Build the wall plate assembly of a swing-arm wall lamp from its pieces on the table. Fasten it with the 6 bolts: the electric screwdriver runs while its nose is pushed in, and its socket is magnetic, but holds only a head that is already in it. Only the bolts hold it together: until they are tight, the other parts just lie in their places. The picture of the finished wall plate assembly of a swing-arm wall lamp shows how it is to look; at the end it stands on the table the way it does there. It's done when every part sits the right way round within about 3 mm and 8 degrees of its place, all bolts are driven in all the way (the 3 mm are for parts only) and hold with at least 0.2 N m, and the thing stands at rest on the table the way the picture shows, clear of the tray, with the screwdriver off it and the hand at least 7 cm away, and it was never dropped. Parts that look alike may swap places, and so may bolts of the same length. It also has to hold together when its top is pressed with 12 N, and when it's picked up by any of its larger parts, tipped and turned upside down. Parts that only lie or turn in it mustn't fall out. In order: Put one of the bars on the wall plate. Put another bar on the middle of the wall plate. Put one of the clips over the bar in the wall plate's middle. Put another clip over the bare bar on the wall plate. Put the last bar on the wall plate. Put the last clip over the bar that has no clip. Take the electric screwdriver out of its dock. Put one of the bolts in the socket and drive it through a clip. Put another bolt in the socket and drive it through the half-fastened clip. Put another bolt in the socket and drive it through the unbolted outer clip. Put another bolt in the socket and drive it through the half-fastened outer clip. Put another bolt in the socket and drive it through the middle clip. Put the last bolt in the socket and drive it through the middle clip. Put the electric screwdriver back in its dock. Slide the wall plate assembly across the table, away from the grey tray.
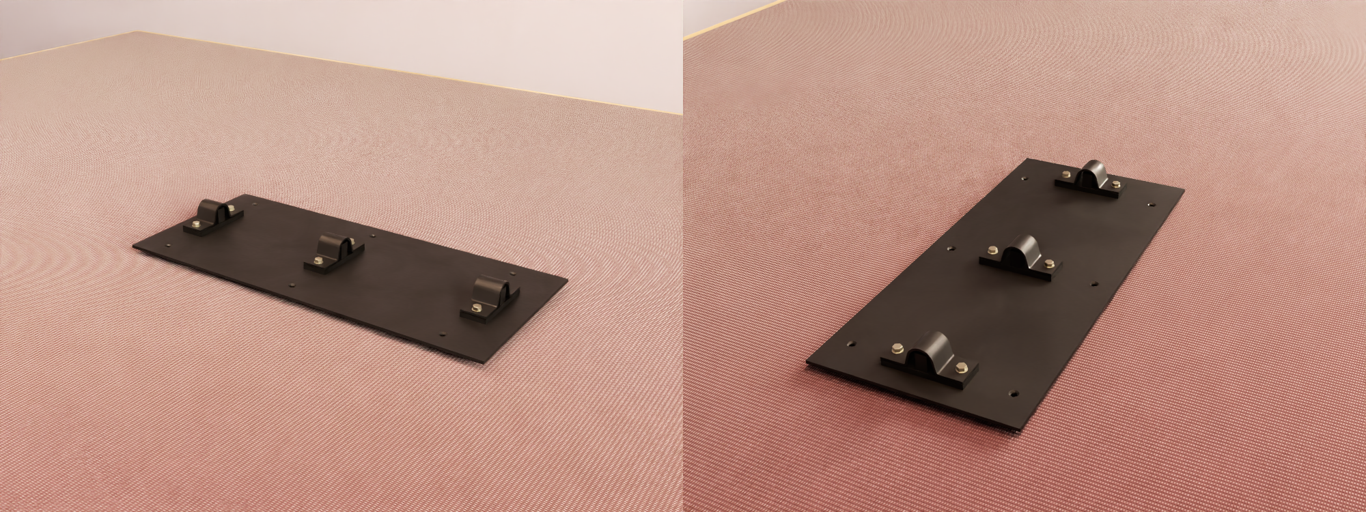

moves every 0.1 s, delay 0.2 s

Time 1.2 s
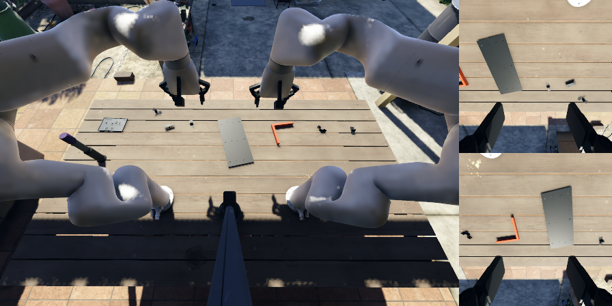C562 R538617365500600500400500501089e604558281 L461614365500600500400500500089e393558284

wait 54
R500500500500500500460 L500500500500500500460
R501500500500501500460 L499501500500499500460
R503501501500502500460 L498502501500499500460
R509504501500506500500 L495505503500496500460
R517507502500511500460 L492508504500491500462
R527510503500517500460 L486513506500486500500
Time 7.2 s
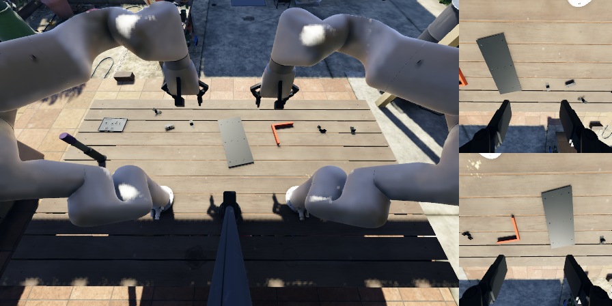C562 R540618365500600500400500505074e605558281 L460615366500600500400500497063e393558284

R534513505500523500500 L481517508500483500500
R540516506500527500500 L477521510500480500500
R542516506500527500500 L477521511500479500500
R544516507500528500500 L476522512500478500500
R543516508500528500500 L478522511501478500500
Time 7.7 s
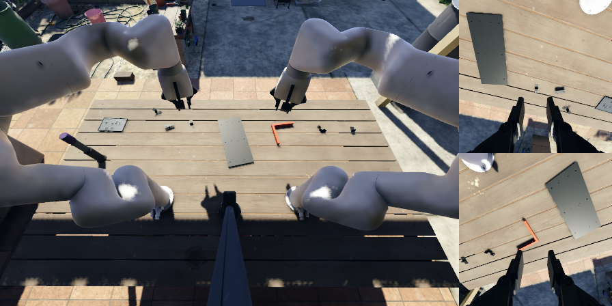C562 R559625368500600499412500547034e607560273 L450624371500600499407500464034e393558281

R543517508500529500500 L478522510501478500500
R542516508501529500500 L478521509500479500500
R542517508501529499500 L477521510500478500500
R541517507500527499500 L478521511501479500500
R541517507500528500500 L477522512501479500500
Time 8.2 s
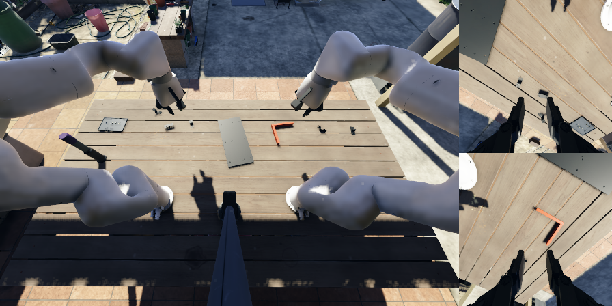C562 R584635373500600500454500589034e604560268 L436637377500600499432500426034e396557280

R542517507500529500500 L477524512500478500500
R543517506500528499500 L478523511500478500500
R545516506501528499500 L477523511501478500500
R544516507501529500500 L478522511501478500500
R543516508500529500500 L477523509500478500500
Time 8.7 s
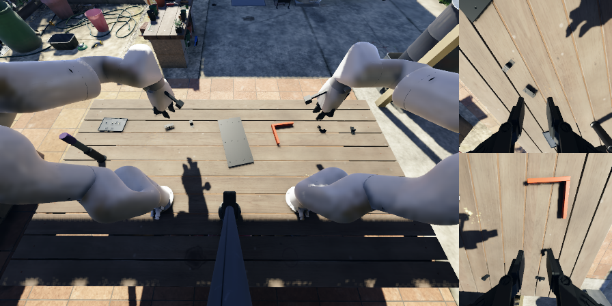C562 R606643376500600499501501600034e598557272 L425649383500600500464500407034e402555284

R542516508500528499500 L478522510501479500500
R543516507501528499500 L476522512501478500500
R543517507501528500500 L477523512500478500500
R542516507501528500500 L477522512500479500500
R542516507500528499500 L479522511501480501500
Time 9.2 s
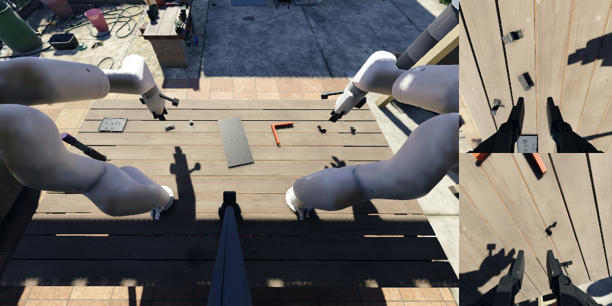C562 R630653380499600500554501584034e592554287 L412661389501600500506499400034e409554293

R543516508500528499500 L481522510501482501500
R543516508500528500500 L486522507500486500500
R542516507501528500500 L490522504500490500500
R542516508501528499500e496516548 L494518503501495500500
R541517507500528499500 L498515500501498500500
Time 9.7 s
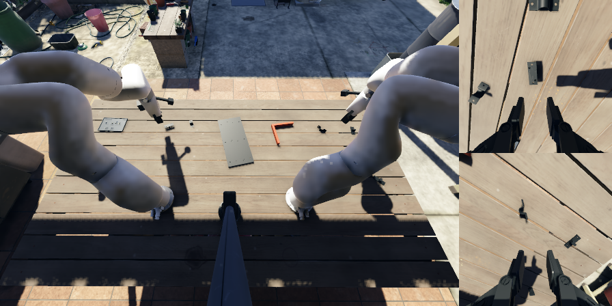C562 R656662384499600500592501539034e588557312 L403675394500600499537499407034e417555306

R541518508500528500500 L501510500
R540518508501526500500 L502505499
R532520507501521500500
R525521505500516500500
R516521503500511499500
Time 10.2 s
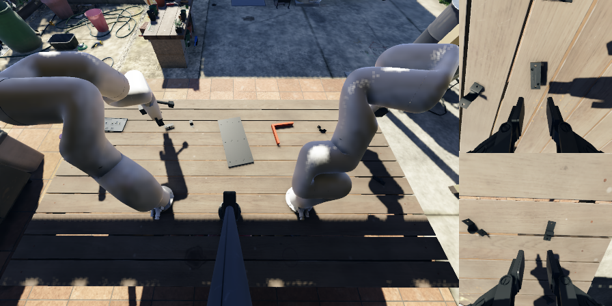C562 R675671388499600500600501496034e592570335 L403678393500600500538500408034e419556309

R507517502501506499500
R502511501
R501506499
hold
hold
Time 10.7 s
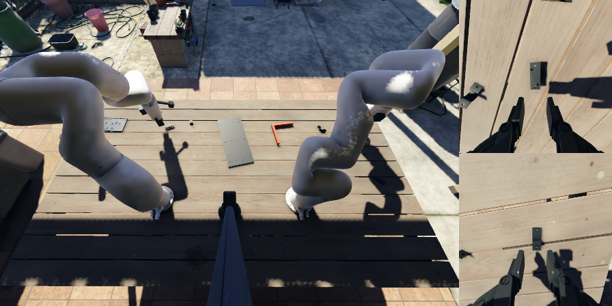C562 R680679388500600500599500484034e595575340 L403678393500600500538500407034e419556309

hold
hold
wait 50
R500502500
R501503500
R502509500
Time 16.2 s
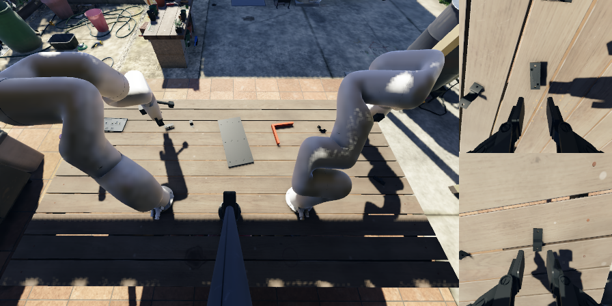C562 R680680388500600500599500485034e595575340 L403678393500600500538500407034e419556309

R503515501500501500500
R502519501
R502516502
R501513501
R500511498500501500466
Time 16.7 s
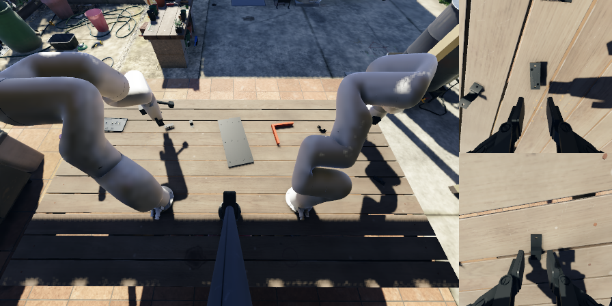C562 R681687389500600500599500484034e598579343 L403678393500600500538500407034e419556309

R500508499
hold
R499502500
hold
hold
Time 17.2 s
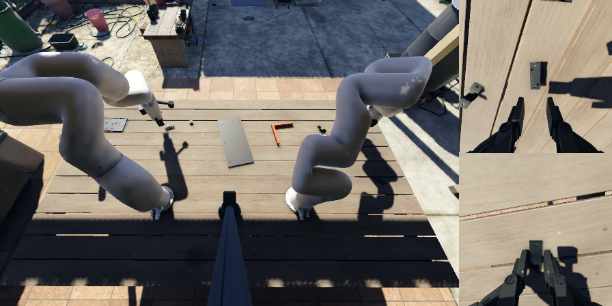C562 R681691389500600500599500483018e598580344 L403678393500600500538500407034e419556309

hold
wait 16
R500500500
R500499500
R500497500
R500491500e496498499
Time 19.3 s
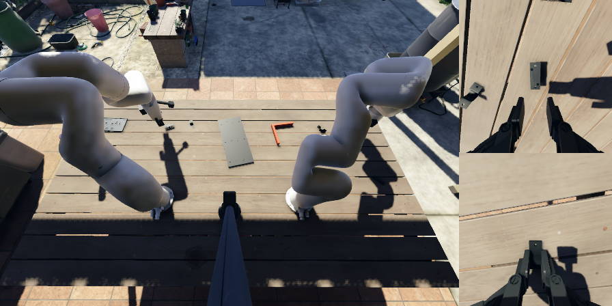C562 R680691389500600500599500483017e598580344 L403678393500600500538500407034e419556309

R500485501
R498479501500499500500
R495475498500497500500
R484477497500494500500
R474483495500491500500
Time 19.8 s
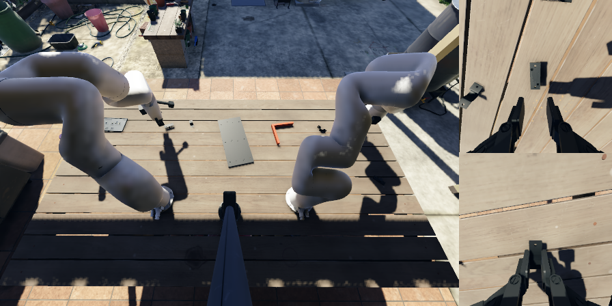C562 R679682388500600500599500485017e595576341 L403678393500600500538500407034e419556309

R461490493499488500500
R455494490499485500500
R448499489499483500500
R448500489500483500500e485480465
R446499489500482500500
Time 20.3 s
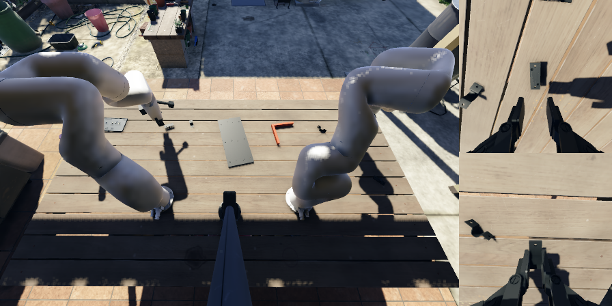C562 R658677384500600500600500510017e586563326 L403678393500600500538500407034e419556309

R446500489499482500500
R447500490499482500500
R446500489499482501500
R449499488500483501500
R448499488500483501500
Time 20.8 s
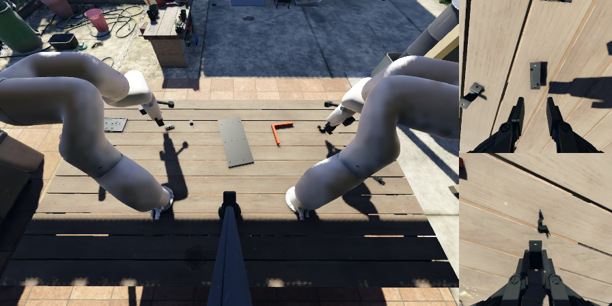C562 R628676378501600500590500543017e587555303 L403678393500600500538500407034e419556309

R448498489500482500500
R449498490500482500500
R450498491500483501500
R447498491499483501500
R445498490499482500500
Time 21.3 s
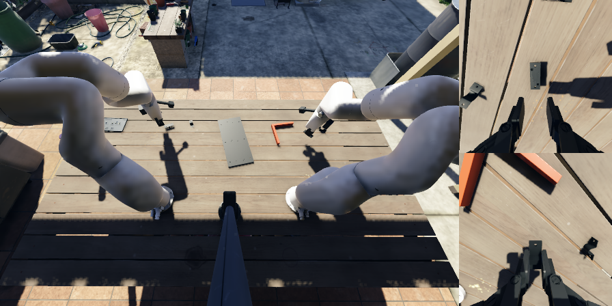C562 R600676372500600500571500570017e594555286 L403678393500600500538500407034e419556309

R446499489500482500500
R445499488500482501500
R447499487499483501500e505501501
R449499486499483501500
R449500484500482500500
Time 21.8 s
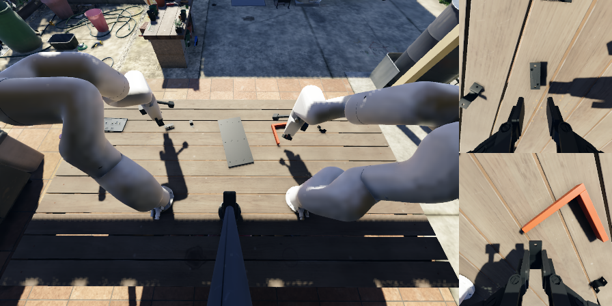C562 R570675366501600500544500590017e596555283 L403678393500600500538500407034e419556309

R452499482500483500500
R453498479500484501500
R451498477500484501500
R450499475499484501500
R451499476499484501500
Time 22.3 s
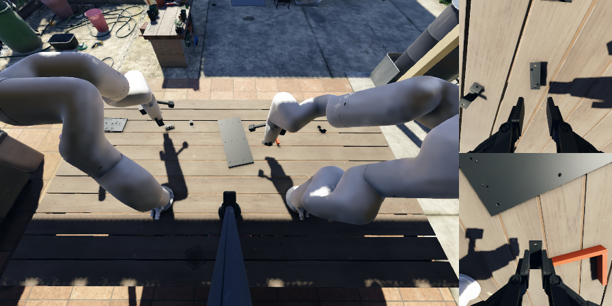C562 R540674354501600500509500600017e595555286 L403678393500600500538500407034e419556309

R452499476500484500500
R458502478500486500500
R462505481500488501500
R472511486500491501500
R483515492500494501500
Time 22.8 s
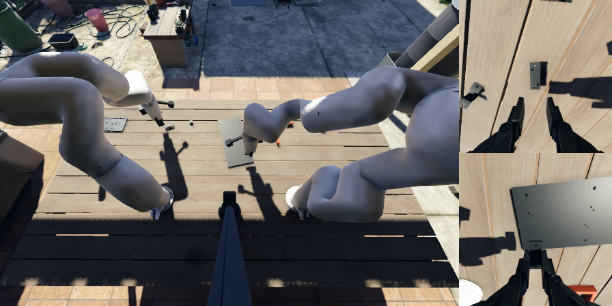C562 R518675343501600500484500599017e586554291 L403678393500600500538500407034e419556309

R493517496
R498514500
R501511500500500500500
R501505500
R500501500
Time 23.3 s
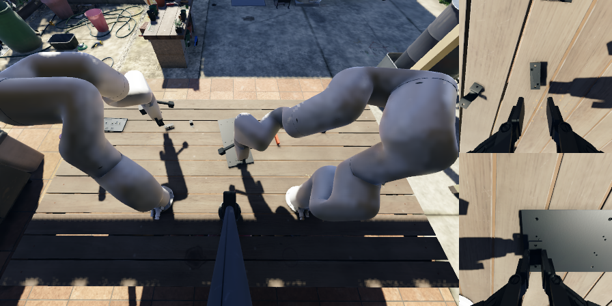C562 R513683340501600500479501598017e577554295 L403678393500600500538500407034e419556309

hold
hold
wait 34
R500502500
R500505501
R501508501500500501500
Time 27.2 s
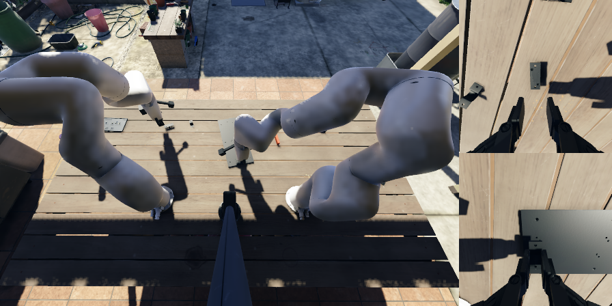C562 R513684340501600500479500598017e577554295 L403678393500600500538500407034e419556309

R501509501
R501508501
R500506501
R500505500
hold
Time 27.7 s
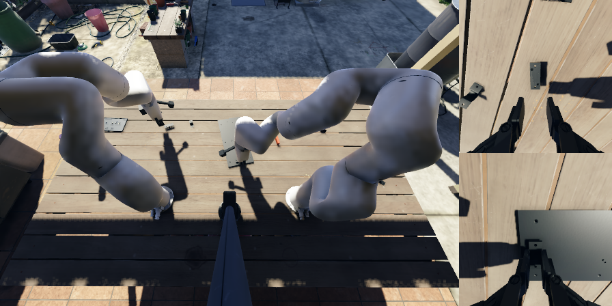C562 R514688341500600500479500598017e573554297 L403678393500600500538500407034e419556309

R500502500
R500501500
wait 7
R501501500500500500515
R501501500500500500513
hold
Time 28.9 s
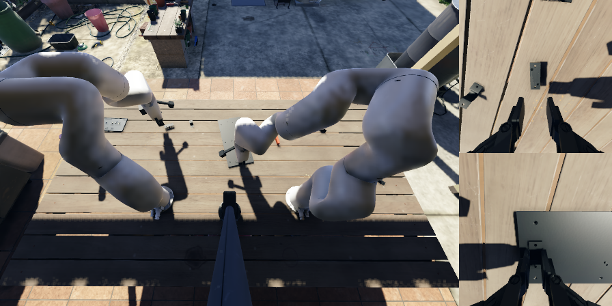C562 R513689341500600500479500598017e572555297 L403678393500600500538500407034e419556309

hold
hold
R499499500
hold
hold
hold
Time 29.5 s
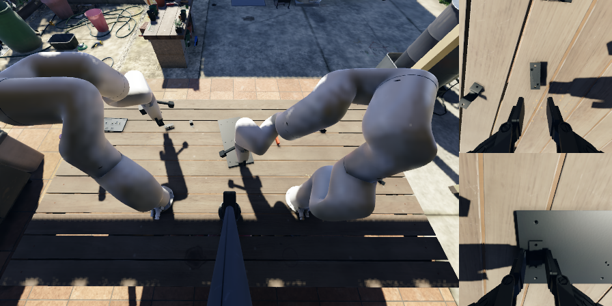C562 R514689341500600500479500598030e572555297 L403678393500600500538500407034e419556309

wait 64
L500501500
R500498500 L500503501
R500493500 L500508501
R500488501 L501514501
R500484501 L502518500
R500481501 L503517500
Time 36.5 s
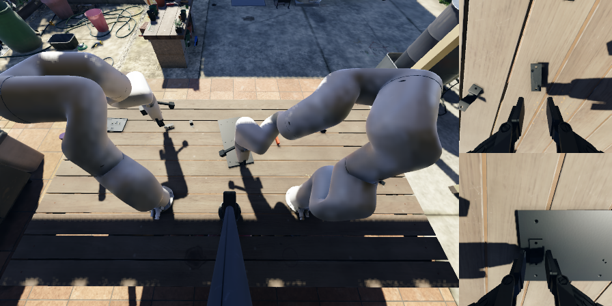C562 R514686341500600500479500598030e575554296 L403682394500600500538500407034e421557312

R500482500 L501513501
R499484500 L500511500500500500466
R499488500 L500508500
R499492500 L500504500
R500497499 L500502500e505501502
